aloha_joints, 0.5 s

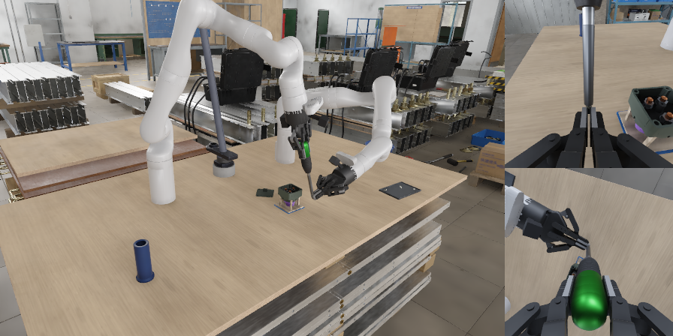R joints 37 25 17 85 -23 63 7, 502 -41 267, 6 28 -96, 35 -91 -24, 32. L joints -29 78 -56 92 -17 40 116, 515 36 89, -16 -91 -38, -99 17 0, 2. Camera 1218 -855 645, -71 59 -38, 64 77 1
[-0.507, 1.369, -0.977, 1.609, -0.300, 0.703, 2.029, 0.02, 0.645, 0.432, 0.301, 1.492, -0.408, 1.106, 0.129, 0.38]

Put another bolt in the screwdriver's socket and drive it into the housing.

[-0.507, 1.370, -0.982, 1.609, -0.303, 0.706, 2.031, 0.00, 0.644, 0.435, 0.298, 1.504, -0.410, 1.089, 0.134, 0.27]
